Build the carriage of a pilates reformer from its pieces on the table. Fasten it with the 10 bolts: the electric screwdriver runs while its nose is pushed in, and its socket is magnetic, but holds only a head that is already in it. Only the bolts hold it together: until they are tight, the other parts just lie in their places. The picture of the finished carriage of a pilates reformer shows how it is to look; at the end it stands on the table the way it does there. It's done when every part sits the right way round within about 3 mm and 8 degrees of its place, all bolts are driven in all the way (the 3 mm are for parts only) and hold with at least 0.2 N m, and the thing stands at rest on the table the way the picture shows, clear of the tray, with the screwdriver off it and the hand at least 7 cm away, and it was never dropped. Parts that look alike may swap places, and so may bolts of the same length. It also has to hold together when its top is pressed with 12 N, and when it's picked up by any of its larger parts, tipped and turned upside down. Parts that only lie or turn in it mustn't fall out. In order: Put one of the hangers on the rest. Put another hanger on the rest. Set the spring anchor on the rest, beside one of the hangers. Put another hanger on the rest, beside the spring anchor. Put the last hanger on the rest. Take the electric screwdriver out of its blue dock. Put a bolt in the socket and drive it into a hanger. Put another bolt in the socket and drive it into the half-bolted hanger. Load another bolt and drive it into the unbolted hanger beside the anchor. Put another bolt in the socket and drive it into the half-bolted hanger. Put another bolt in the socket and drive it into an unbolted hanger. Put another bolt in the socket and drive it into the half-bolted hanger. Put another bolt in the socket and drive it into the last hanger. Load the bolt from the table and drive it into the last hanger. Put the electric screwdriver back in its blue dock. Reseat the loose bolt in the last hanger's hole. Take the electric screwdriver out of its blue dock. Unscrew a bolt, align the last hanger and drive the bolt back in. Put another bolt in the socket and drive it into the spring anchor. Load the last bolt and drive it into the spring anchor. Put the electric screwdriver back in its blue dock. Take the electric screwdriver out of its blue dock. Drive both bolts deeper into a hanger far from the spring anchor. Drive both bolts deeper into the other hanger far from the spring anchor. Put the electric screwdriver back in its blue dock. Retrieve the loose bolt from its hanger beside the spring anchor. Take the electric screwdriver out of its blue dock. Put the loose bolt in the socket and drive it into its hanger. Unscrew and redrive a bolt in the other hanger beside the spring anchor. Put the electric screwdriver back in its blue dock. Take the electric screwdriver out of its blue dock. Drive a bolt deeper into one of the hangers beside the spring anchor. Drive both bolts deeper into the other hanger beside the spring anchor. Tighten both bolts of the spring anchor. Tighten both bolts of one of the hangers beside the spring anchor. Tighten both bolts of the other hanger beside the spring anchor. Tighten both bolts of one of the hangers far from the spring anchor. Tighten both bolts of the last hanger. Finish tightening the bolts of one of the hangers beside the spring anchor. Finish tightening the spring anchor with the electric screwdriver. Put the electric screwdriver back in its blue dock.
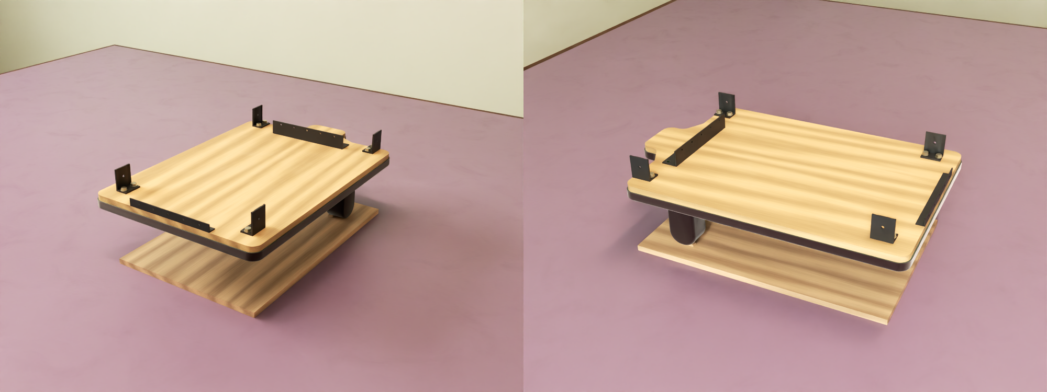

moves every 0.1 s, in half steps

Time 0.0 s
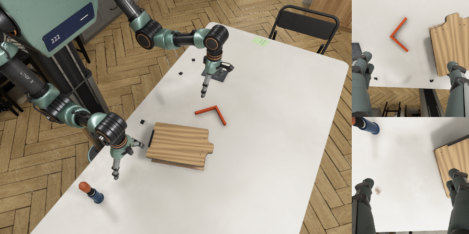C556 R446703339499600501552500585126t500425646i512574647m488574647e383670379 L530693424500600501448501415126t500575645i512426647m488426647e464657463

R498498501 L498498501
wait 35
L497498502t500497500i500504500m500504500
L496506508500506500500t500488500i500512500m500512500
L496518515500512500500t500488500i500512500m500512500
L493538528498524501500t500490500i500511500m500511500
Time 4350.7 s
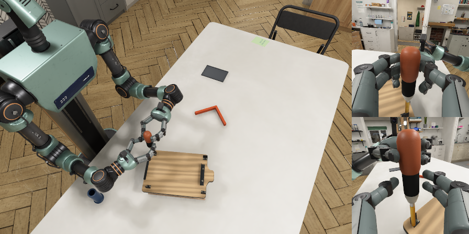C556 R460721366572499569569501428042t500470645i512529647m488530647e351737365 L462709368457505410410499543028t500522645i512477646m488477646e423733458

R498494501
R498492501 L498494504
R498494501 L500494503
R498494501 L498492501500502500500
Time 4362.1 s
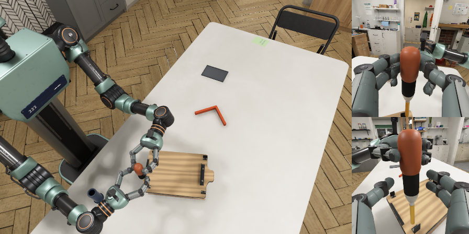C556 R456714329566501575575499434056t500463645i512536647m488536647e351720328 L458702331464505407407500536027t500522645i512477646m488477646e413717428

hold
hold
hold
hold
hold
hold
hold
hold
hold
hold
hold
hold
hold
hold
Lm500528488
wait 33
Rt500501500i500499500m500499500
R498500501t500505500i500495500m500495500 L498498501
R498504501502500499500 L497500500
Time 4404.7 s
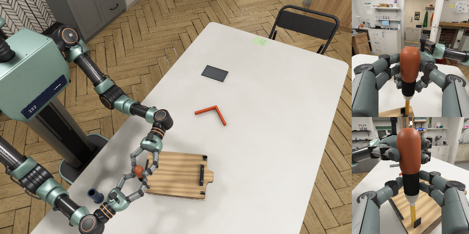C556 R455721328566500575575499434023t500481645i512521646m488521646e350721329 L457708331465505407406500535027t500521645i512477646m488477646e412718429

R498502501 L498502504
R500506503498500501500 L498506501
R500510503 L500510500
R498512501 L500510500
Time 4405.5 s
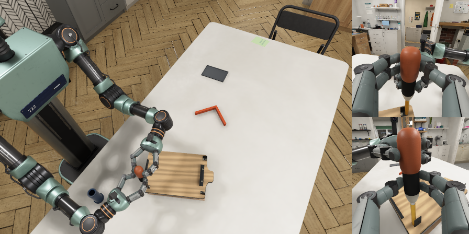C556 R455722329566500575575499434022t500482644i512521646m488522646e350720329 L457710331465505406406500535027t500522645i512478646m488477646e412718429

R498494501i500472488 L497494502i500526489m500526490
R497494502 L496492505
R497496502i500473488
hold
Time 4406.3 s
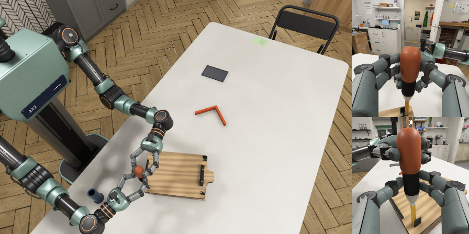C556 R455722329566500575575499434022t500482645i512521646m488521646e350721329 L457710331465505407406500535027t500522645i512478646m488477646e412718429

hold
hold
hold
R498498501500498500500t500521491i500482493m500481493 L497496502498498501500
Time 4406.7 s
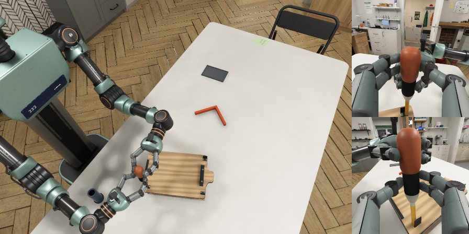C556 R455722329566500575575499434022t500482645i512521646m488521646e350721329 L457710331465505407406500535027t500522645i512478646m488477646e412718429

R498496501500492500500t500505499i500495499m500495499 L496494501498492501500
R499496498500488500500t500499500i500501500m500501500 L496492501500488500500
R497494500t500498500i500502500m500502500
Rt500497500i500503500m500503500 L497492502
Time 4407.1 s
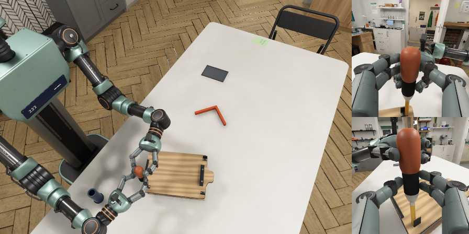C556 R455722328562500579579499438027t500479645i512523647m488523647e353718327 L457709331470505405405500530027t500522645i512477646m488477646e409721430

R498494504t500494500i500505500m500505500
Rt500491500i500508500m500508500 L498492504
R498494504i500505500m500505500
L498492501
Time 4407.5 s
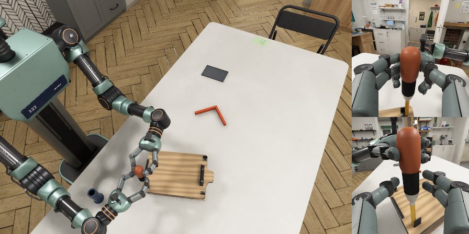C556 R455721329562500579579499438042t500471645i512530647m488530647e353718327 L457708331470505405405500530027t500522645i512477646m488477646e409721430

R497494502t500498500
R498494501 L498496501
R498492501 L498494501
R498492501 L498492504
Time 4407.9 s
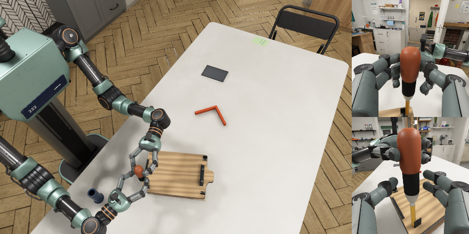C556 R455720329562500579579499438044t500469645i512530647m488530647e353718327 L457708331470505405405500530027t500522645i512477646m488477646e409720430

R497492502500502500500 L497490502498504501500
R497492502500506500500 L498492501498506501500
R497492502500508500500 L500490500499508498500
R497492502500508500500 L500490503499508498500
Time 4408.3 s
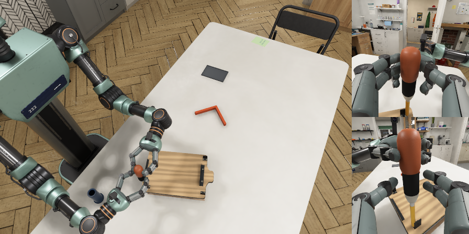C556 R455719328564500576576500436044t500469645i512530647m488530647e351720328 L457707331467504406406500533027t500522645i512477646m488477646e411719429

R497494502
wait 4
L498496501
hold
hold
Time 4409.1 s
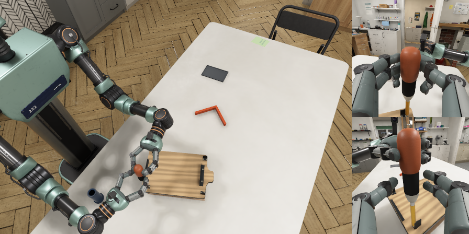C556 R455719329566500575575500434044t500469645i512530647m488530647e350720329 L457707331465504407406500535027t500522645i512477646m488477646e412718429

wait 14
R498498501499502498500
R503498500497502500500 L501496502
R510498500497500500500t500501500i500499500m500499500 L508498501
R514498502t500505500i500495500m500495500 L514498502
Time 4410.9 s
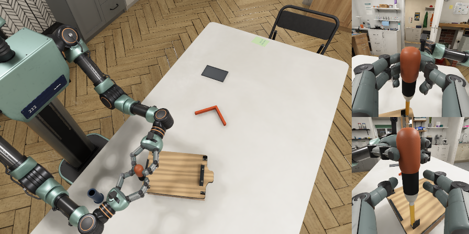C556 R456719328566501575575499434044t500469645i512530647m488530647e351720328 L458707331465504407407500536027t500522645i512477646m488477646e413717429

R517498503 L517500503
R511500502t500505500i500495500m500495500 L512498503
Rt500505500i500495500m500495500
Rt500505500i500495500m500495500
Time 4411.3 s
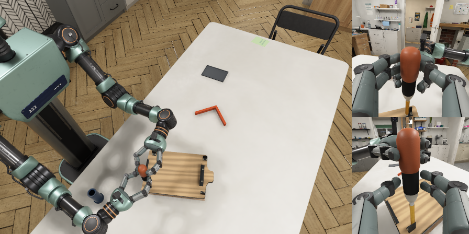C556 R459719328566501575575499434032t500475645i512524647m488524647e353718328 L461707331464504407407500536027t500522645i512477646m488477646e415716429

Rt500505500i500495500m500495500
Rt500505500i500495500m500495500
Rt500507498i500494498m500495498
Rt500519492i500485494m500485494
Rt500530484i500476490m500476490
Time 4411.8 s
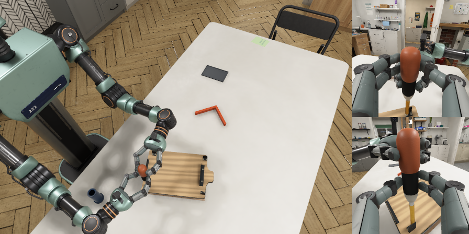C556 R459719328566501575575499434024t500479645i512520647m488520646e353718328 L460707331465504407407500535027t500522645i512477646m488477646e415716429

Rt500532482i500474489m500474489
Rt500532483i500473489m500474489
hold
hold
hold
Ri500473488
hold
hold
hold
hold
hold
hold
hold
hold
hold
hold
hold
hold
hold
hold
hold
hold
hold
hold
hold
Lt500466482
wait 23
R498498501
R500498503 L501498504
R501500504
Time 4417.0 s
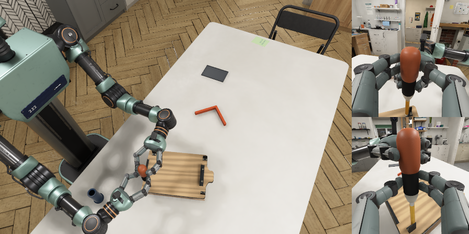C556 R459719328566501575575499434023t500481645i512520646m488520646e353718328 L461707331465504407406500535027t500522645i512477646m488477646e415716429

L501500504i500526490m500526491
R498500501
R497500502 L498500501
R497502502 L497500502i500527489m500526490
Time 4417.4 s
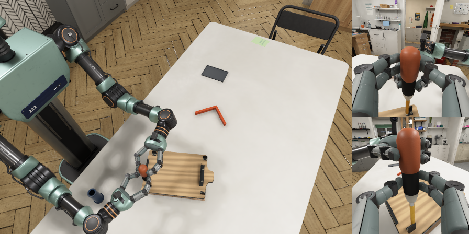C556 R459720328566501575575499434023t500481645i512520646m488520646e354718328 L461708331465504407406500535028t500522645i512477646m488477646e416716429

R497502502 L497502502
R498502504
R498502504 L498500501
R497502502 L497500502
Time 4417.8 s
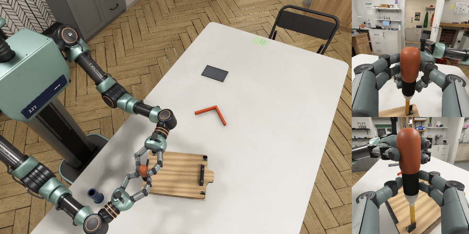C556 R459721329566501575575498434023t500481645i512520646m488520646e354718329 L461708331465504407406500535027t500522645i512477646m488477646e415716429

R497502502 L497500502
R497504502 L496502501
R498506501 L496506501
R498508501 L497508502
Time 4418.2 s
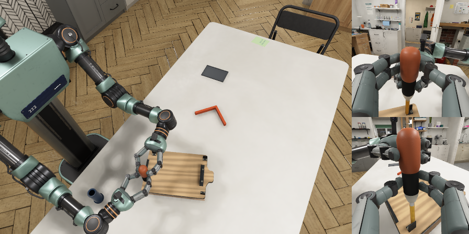C556 R459722329566501575575498434023t500481645i512520646m488520646e354718329 L461709331465504406406500535027t500521645i512477646m488477646e415716430

R500512503 L498510501
L498508501
R498504501 L500504500
R498498501 L498498501
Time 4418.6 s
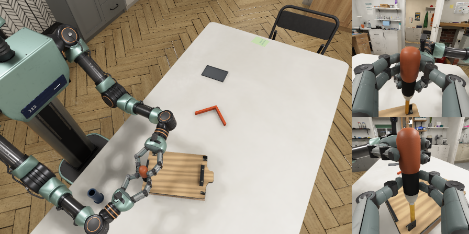C556 R459723329566501575575498434023t500481645i512520646m488520646e354718329 L461711331465504406406500535027t500522645i512477646m488477646e415716430

R498494501 L498492501
R498492501 L498490501
R498492501
L498492501
